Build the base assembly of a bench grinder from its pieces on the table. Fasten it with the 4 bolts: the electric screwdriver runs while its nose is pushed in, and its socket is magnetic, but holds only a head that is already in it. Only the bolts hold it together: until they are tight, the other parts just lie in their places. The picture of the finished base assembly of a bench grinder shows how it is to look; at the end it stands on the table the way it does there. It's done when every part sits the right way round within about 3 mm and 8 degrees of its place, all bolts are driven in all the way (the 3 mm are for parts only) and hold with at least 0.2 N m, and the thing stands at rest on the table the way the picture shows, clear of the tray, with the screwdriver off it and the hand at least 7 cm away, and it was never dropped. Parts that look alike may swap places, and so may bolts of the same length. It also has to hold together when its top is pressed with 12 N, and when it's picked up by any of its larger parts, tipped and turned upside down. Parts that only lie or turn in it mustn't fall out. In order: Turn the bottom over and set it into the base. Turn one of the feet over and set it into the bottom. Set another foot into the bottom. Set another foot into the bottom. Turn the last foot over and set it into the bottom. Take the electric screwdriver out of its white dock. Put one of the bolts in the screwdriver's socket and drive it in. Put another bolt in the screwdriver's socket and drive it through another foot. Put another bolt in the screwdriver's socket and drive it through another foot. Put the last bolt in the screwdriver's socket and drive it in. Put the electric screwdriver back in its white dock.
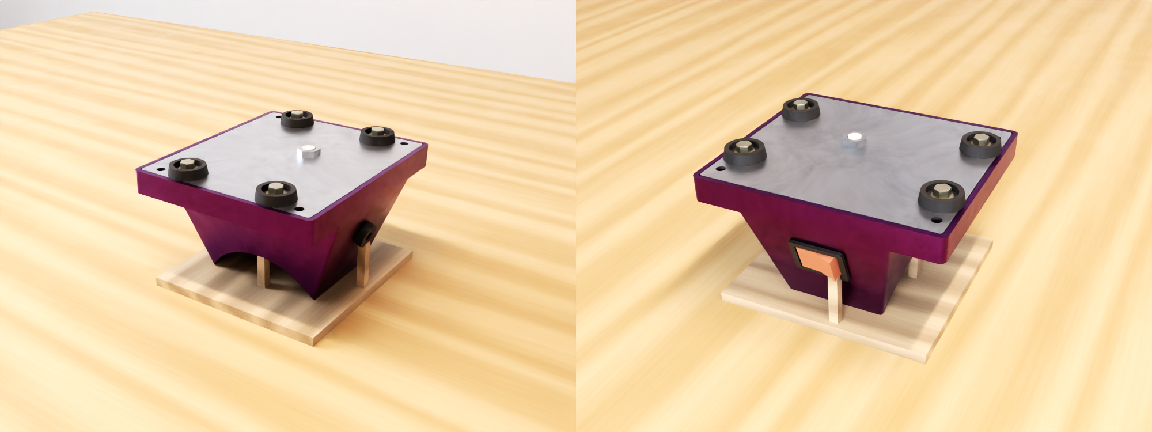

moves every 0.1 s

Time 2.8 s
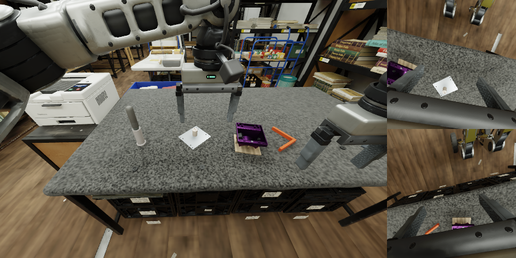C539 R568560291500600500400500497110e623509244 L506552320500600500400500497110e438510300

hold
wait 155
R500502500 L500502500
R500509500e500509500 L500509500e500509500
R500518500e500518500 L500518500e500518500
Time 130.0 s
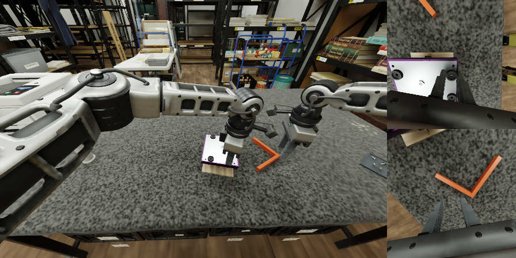C539 R577593329499600500529500596037e616521271 L529595321500600500459500409022e460528302

L500503500
L501503500
L500503500
L500502500500500500514
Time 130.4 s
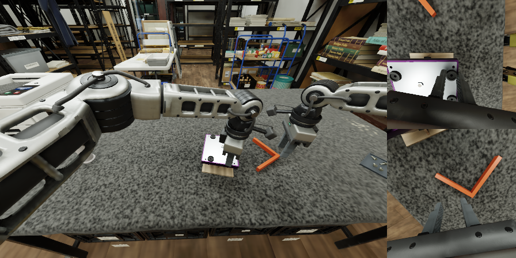C539 R577593329499600500529500596037e616521271 L529596321500600500459500409022e460529302

L500501500500500500509
hold
hold
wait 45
L500499500
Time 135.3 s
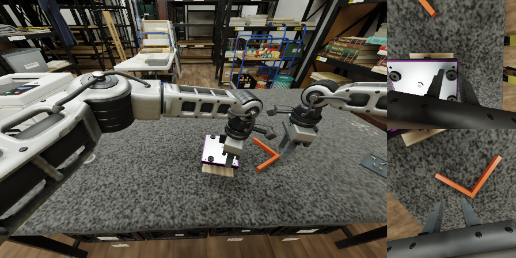C539 R577593329499600500529500596037e616521271 L529596321500600500459500409031e460529302

L500497500
L500493500
L500488500500499500500
L500480500500497500500
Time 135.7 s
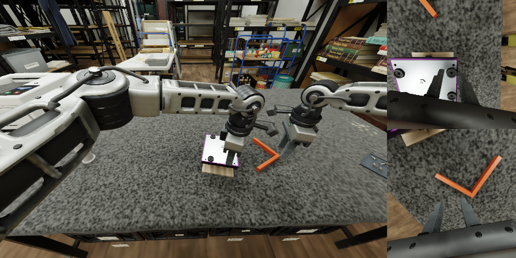C539 R577593329499600500529500596037e616521271 L529592321500600500460500408031e460528302

L499470500500495500527
L499460500500492500500
L500453499500489500500
L500450499500487500500
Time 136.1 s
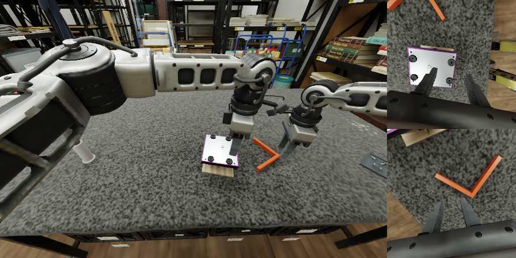C539 R577593329499600500529500596037e616521271 L529574320500600501473501404058e459519301

L500450500500487501500
L493455501499487501500
L484462502499487500500
L472473504500486500500
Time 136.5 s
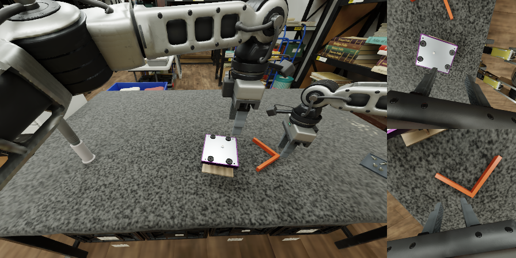C539 R577593329499600500529500596037e616521271 L525557321500600500490500400058e457509299

L461486506500487500500
L453494507500487500500
L448498508500487500500e452494499
L447499508500487500500
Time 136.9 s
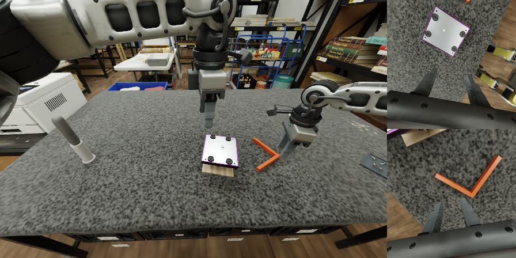C539 R577593329499600500529500596037e616521271 L503553324500600501513501401058e438506299

L448500507500487500500
L448501507499486501500
L448500508499486501500
L448500507500487500500
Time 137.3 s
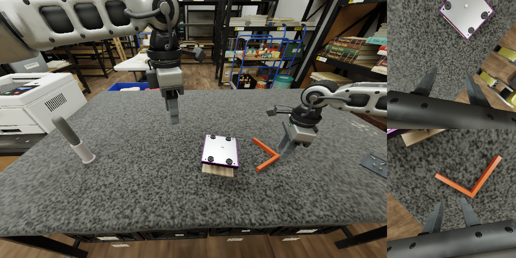C539 R577593329499600500529501596037e616521271 L480553327500600500533500406058e419507295

L448500506500487500500
L447500506500487501500
L447500507500487501500e467503480
L447500506500487500500
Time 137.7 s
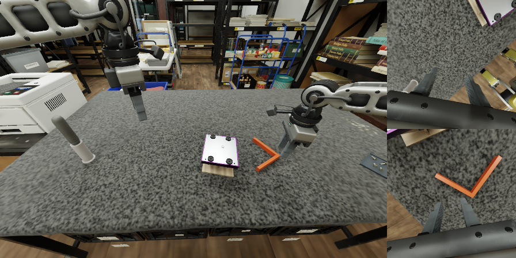C539 R577592329499600500529501596037e616520271 L457553330500600501551500414058e402508287

L447499505499487500500
L446499506499487501500
L447499507500486501500
L447500507500486500500
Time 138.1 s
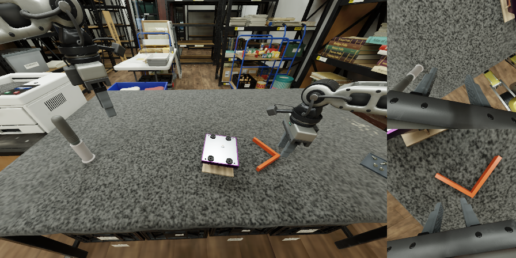C539 R577592329499600500529500596037e616520270 L434552333500600500568500427058e390511279

L447502508500487500500e483504483
L447502508500487501500
L447500508500487501500
L447500508500487501500
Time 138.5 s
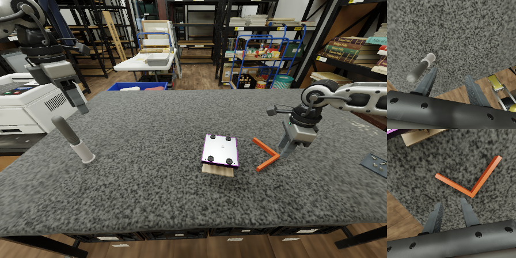C539 R577592329499600500529500596037e616520271 L410553336500600500581500441058e384514272

L448500508500487500500
L451502507500487500500
L454505505500487501500
L462507504500489501500
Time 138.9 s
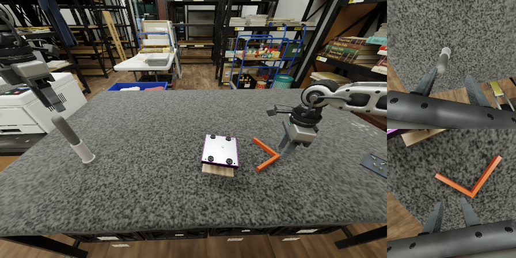C539 R577592329499600500529500596037e616521271 L389554339500600499591500458058e382516270

L473509503501491501500
L484508502501494500500
L493505501500497500500
L499502501
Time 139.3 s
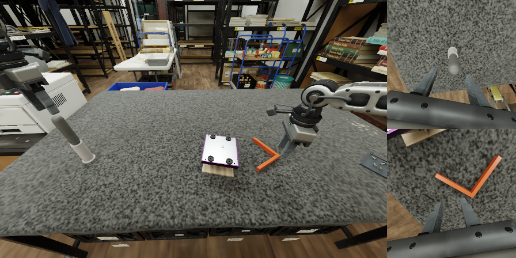C539 R577592329499600500529500596037e616521271 L383557339500600500594499465058e381518269

L501501500
hold
hold
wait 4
L501502502
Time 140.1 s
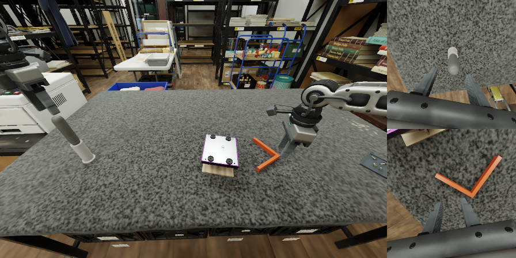C539 R577592329499600500529500596037e616520271 L383557339500600500594500465058e381518269

L502505504
L503511507
L503518509
L502526506e501505503
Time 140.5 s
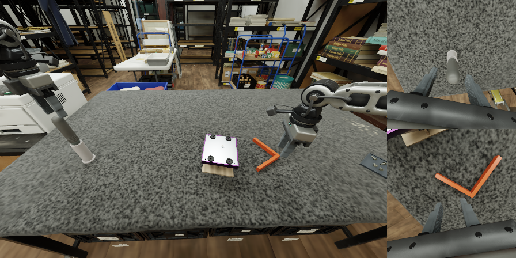C539 R577592329499600500529500596037e616520270 L385563343500600500594500465058e382519271

L501531502
L500531500
L500528499
L500522499
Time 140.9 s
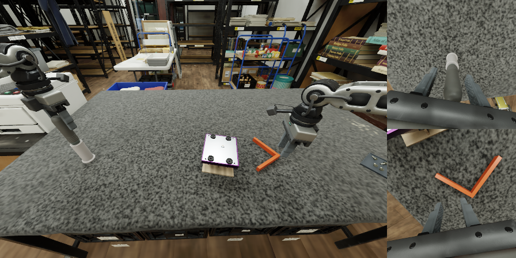C539 R577592329499600500529500596037e616520270 L385576342500600500594500465058e381523271

L500515500
L500509501
L500504501
hold
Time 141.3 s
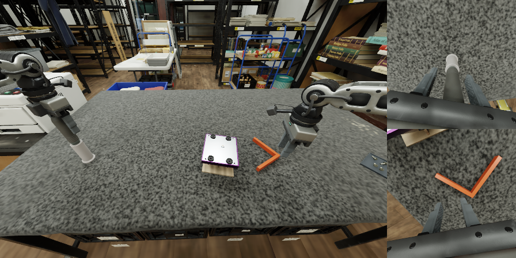C539 R577592329499600500529500596037e616520270 L385579343500600500594500465058e381525271

hold
L500500500500499500460
L500500500500499500460
L500500500500500500460
hold
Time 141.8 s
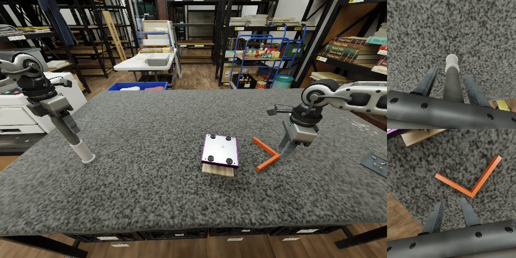C539 R577592329499600500529500596037e616520270 L385579343500600500594500466057e381525271

hold
L500500500500500500460
L497501500500500501490
L496501500501500501490
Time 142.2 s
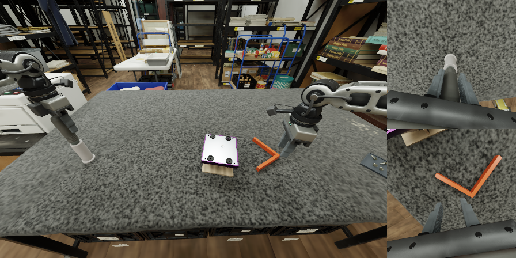C539 R577592329499600500529500596037e616520271 L386579343501600499594499465030e380525271

L496501500501500502490
hold
hold
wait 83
L496501501500500502514
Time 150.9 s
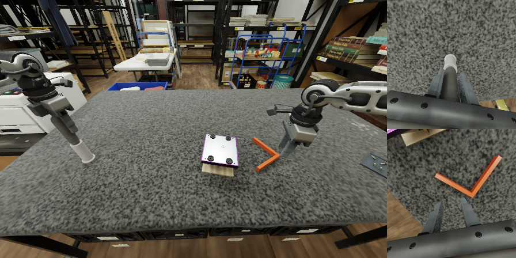C539 R577592329499600500529500596037e616520271 L386579343501600500594499465030e380525271

L496501501500500502512
hold
L499500500500500501500
hold
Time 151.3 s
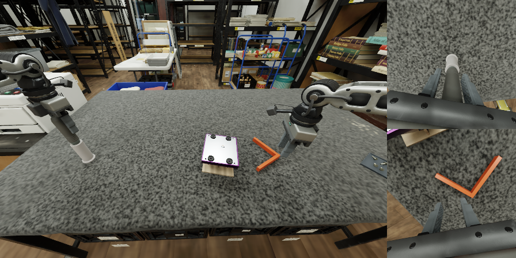C539 R577592329499600500529500596037e616520271 L385580343500600500594500466042e380525271

L500499499
L500500498
L500500495
L500500493
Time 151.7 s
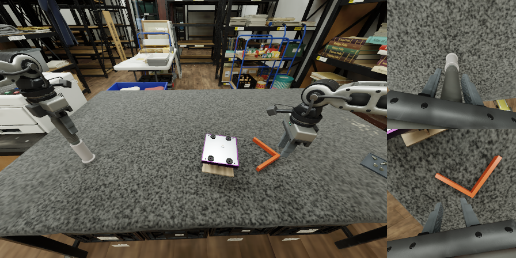C539 R577592329499600500529500596037e616520270 L385579341500600500594500466042e380525270

L499500493
L499500495
hold
hold
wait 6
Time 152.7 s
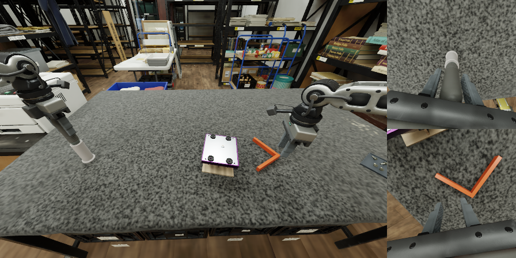C539 R577592329499600500529500596037e616520270 L385579340500600500594500466042e379525268

L500500500500500500460
L500500500500500500460
L500500500500500500463
hold
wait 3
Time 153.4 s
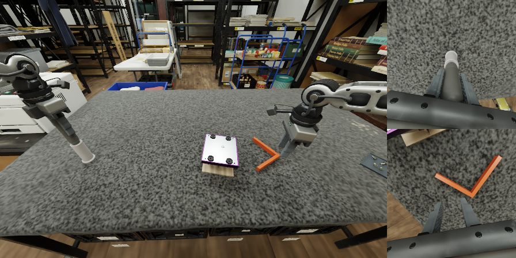C539 R577592329499600500529500596037e616520270 L385579340500600499594499466031e379525268

hold
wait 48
R500497500 L499497500
R500492500 L499493500
R500487500 L500484500
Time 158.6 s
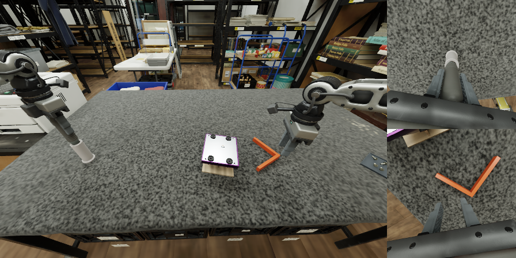C539 R577590329499600500529500596037e616520270 L384578339500600499594500466031e379525268

R500485500 L500473500
R501486500 L501465501
R501490500 L501461501
R500494500 L501461500
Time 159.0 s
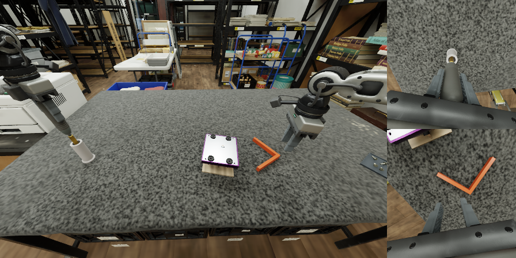C539 R577585329499600500529500596037e617519269 L385563340500600500594500466031e380520269

L502462498
L507468495500503500500
L514475491500506500500
L522487484500510500500e494494489
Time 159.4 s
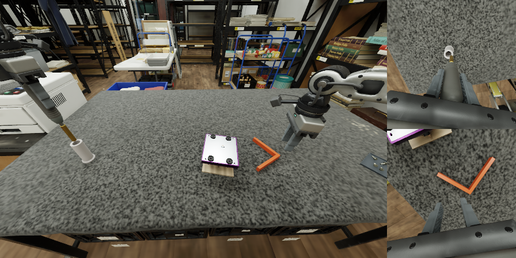C539 R577584329499600500529501596037e617519269 L389551337500600500592500460031e381516268

L530498478500514500500
L537507475500517500500
L540512473500518500500
L541513472500518499500
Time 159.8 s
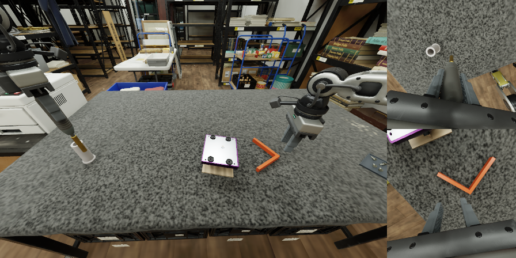C539 R577585329499600500529501596037e617519269 L403554327499600501581501441031e377518262

L540513472499518499500
L536511475499516500500
L529508479500513500500
L519505485500508499500
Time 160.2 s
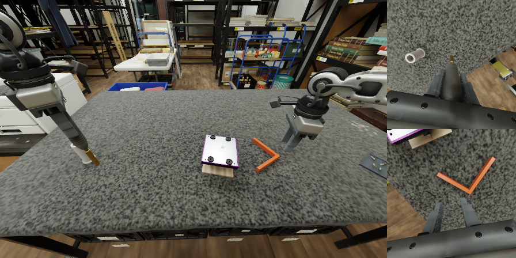C539 R577585329499600500529501596037e616519269 L419559316499600501563501423031e375520260

L510503492499504499500
L504501497
L501500499500501500500
hold
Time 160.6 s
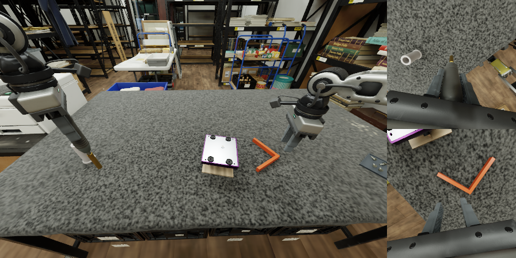C539 R577585329499600500529500596037e617519269 L420560314499600500561501421031e375520260

hold
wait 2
R499500501 B500500503
R497500502500499499500 L498499498500499500500 B500500509
R493500505500498499500 L494499495500498500500 B500500517
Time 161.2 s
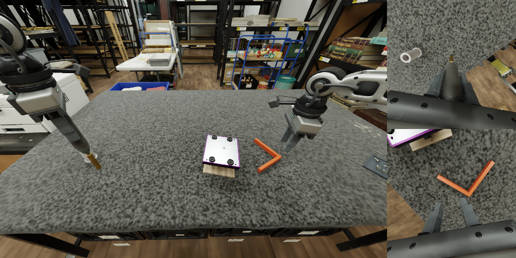C539 R576585329500600500528500596037e616519269 L419560314499600500562501422031e375520260

R490499507500497500500 L491499493500497500500 B500500524
R488500507500497500500 L490499492500497500500 B500500530
R489500507500497500500 L491499492500497500500 B500500535
R489500507500497500500 L491499492500497500500 B500500541
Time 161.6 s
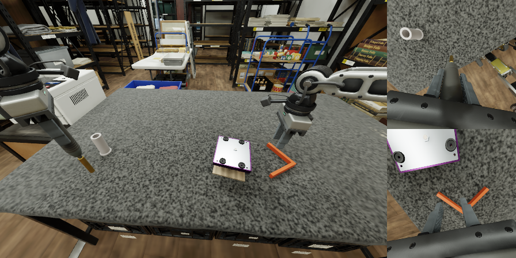C539 R571585333500600499524501597037e614518273 L415560310499600500565501424031e374522257

R489500507500497500500 L491499491 B500500548
R488500507500497500500 L491499491500498500500 B500500554
R489500506500497500500 L492499492500497500500 B500500558
R490500506 L493499493500497500500 B500500563
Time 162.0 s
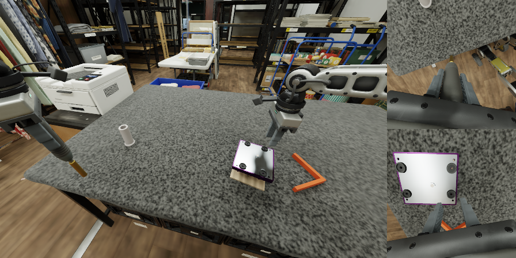C539 R566585336500600499519501598037e611517276 L412560307500600500568501427031e372524254

R491499505501498500500 L493499493500498500500 B500500567
R491499505501498500500 L493499493500498500500 B500500571
R492500504500498500500 L494499494500498500500 B500500575
R493500504500498500500 L495499495500498500500 B500500578
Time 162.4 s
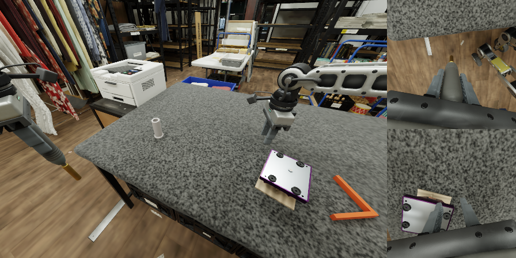C539 R563585338500600499516501599037e608516279 L409560304500600500571501429031e371525251

R494500503 L496499495 B500500580
R495500502500499500500 L497499496500499500500 B500500582
R497500502 L497499497 B500500583
R497500502500499501500 L498499498500499500500 B500500584
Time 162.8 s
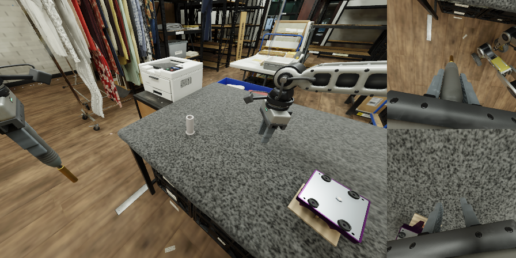C539 R561585339500600499515501599037e605516284 L408560302500600500572500430031e370526245

L499499498 B500500584
B500500584
B500500583
B500500581
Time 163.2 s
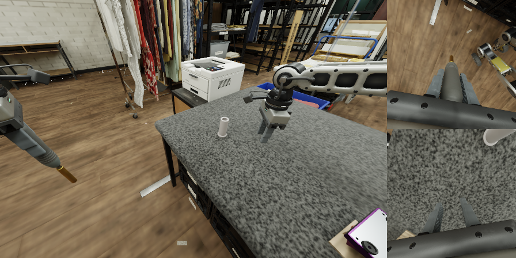C539 R560585339499600499515501599037e607516281 L407560302500600501572500431031e370526248

R502500499 L502499501 B500500579
R503500498501501500500 L503499502 B500500577
R504500498 L503499503499501500500 B500500574
R505500497500501500500 L503499504 B500500570
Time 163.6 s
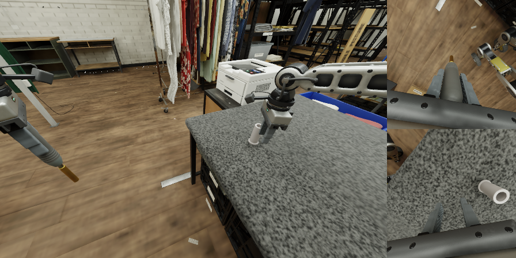C539 R562585338499600500516500599037e607516280 L408560303500600500571500430031e370526249

R507500497500501500500 L504499505500502500500 B500500566
R507500496500502500500 L505499505 B500500562
R508500496500502500500 L506499505500502500500 B500500558
R509500495500502500500 L506499506500502500500 B500500552
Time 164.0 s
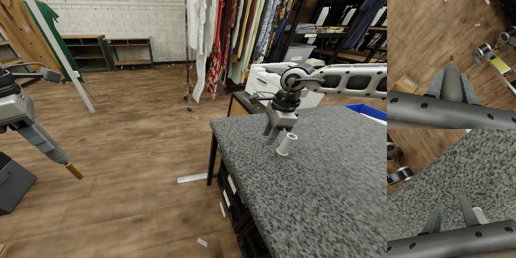C539 R565585337499600500518500598037e609517279 L410560305500600500569500428031e371525251

R509500494500502500500 L507499507500502500500 B500500546
R510500494500503500500 L508499507500502500500e504493508 B500500541
R511500494500503500500 L508499507500503500500 B500500535
R511500493500502500500 L509498508501503500500 B500500528
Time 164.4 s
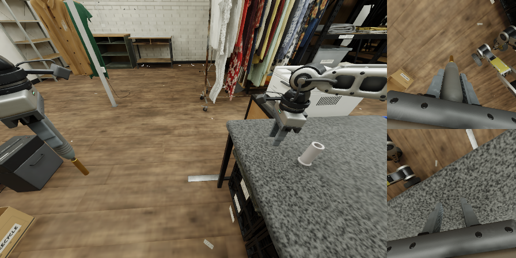C539 R569584334499600500522500598037e612517276 L414559309500600500567500425031e372522253

R511500493500502500500 L510498508500503500500 B500500521
R512500493500503500500 L509499508500503501500 B500500515
R512500493500503500500 L509499509500503500500 B500500509
R512500492500503500500 L510499508500503500500 B497500503
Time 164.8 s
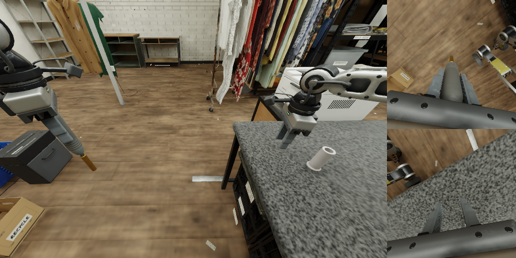C539 R574584331500600500526500597037e615519273 L418559312500600500563500422031e374520257

R510500492500503500500 L509499507 B489500500
R508499494500502500500 L507499504501502500500 B476500500
R504499496 L503498501 B463500501
R500499498 B452500502
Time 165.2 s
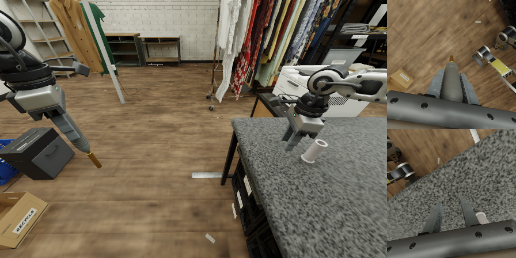C539 R577584329499600500528501596037e617520272 L420559314500600500561500421031e375519262

B444500502
B439500502
Re499496500 B437500502
L500499499 B439500502
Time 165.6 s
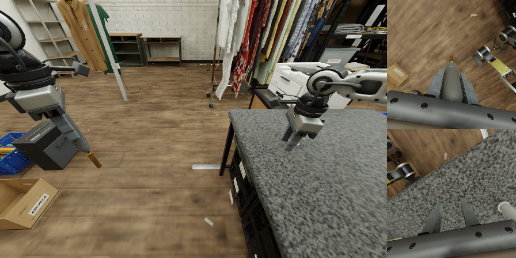C539 R577584329500600500528500596037e616519273 L420559314500600501561501421031e375519263

B445500502
B453500502
B463500501
R501501500 B474500501
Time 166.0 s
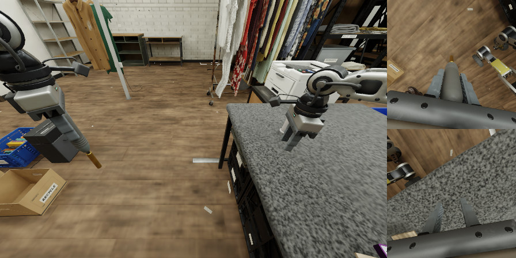C539 R577584329500600500528500596037e616519272 L420559314500600501561501421031e375519261

L501500502499500500500 B488500500
R501501500 B498500498
R504501499500501500500 L503500504 B501500492
R507500496500502500500 L506499505500502500500 B500500485
